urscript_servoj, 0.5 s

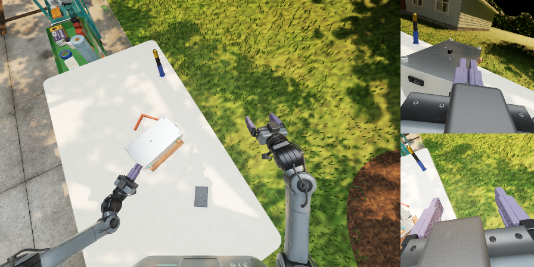R joints -15 7 9 129 -28 -45 22, 506 -248 1183, 89 15 -43, 17 -99 0, 94. L joints -12 48 -60 75 60 42 62, 337 310 984, 86 -51 9, -51 -86 4, 6. Torso joints 650. Base. Head 0 69. Camera 216 0 1757, 36 0 -93, 0 -100 0
servoj([-0.2613, 0.1261, 0.1598, 2.2472, -0.4854, -0.7858, 0.3834]) # right
rq_move(0) # right
servoj([-0.2135, 0.8444, -1.0389, 1.3096, 1.0511, 0.7415, 1.0781]) # left
rq_move(239) # left
set_torso([0.650])
set_base([0.000, 0.000, 0.0000])
set_head([0.0009, 1.2000])

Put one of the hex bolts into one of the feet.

servoj([-0.2604, 0.1271, 0.1607, 2.2470, -0.4884, -0.7861, 0.3864]) # right
servoj([-0.2038, 0.8130, -1.0322, 1.2681, 1.0433, 0.7591, 1.0819]) # left
rq_move(255) # left
set_head([-0.0003, 1.2000])
